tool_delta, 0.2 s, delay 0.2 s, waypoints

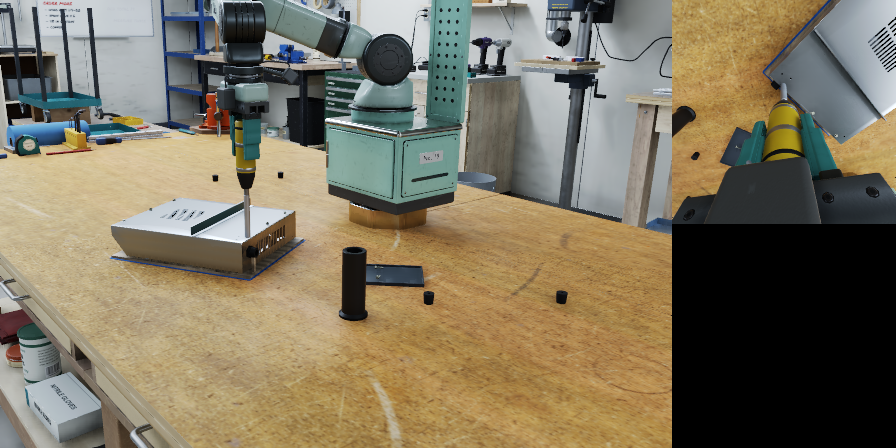R -162 223 1195, 0 100 1, -58 -1 82, 36. Camera 1217, 0 29 96, 100 -1 0

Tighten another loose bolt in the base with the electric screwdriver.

R510531467502499500490
